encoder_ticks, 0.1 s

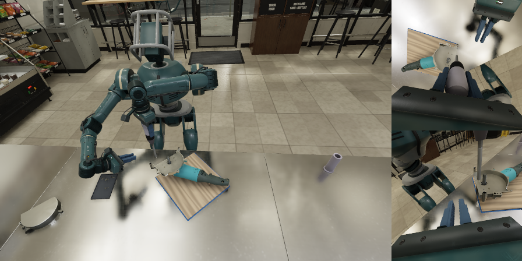R joints 64 31 -59 60 -52 110 -96, 455 -140 912, -63 66 -42, 73 69 0, 12. L joints 117 8 -94 77 -64 95 21, 450 -22 1068, 0 0 -100, -75 -66 0, 38. Torso joints 327. Base. Camera 1075 203 1618, -75 -2 -67, 2 100 -6
2781,2403,1373,2733,1455,3302,953,12,3377,2137,974,2925,1318,3130,2282,38,327,0,0,2048

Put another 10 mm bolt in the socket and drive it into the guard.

2781,2404,1373,2734,1455,3302,953,12,3355,2170,959,2955,1297,3111,2270,0,327,0,0,2048
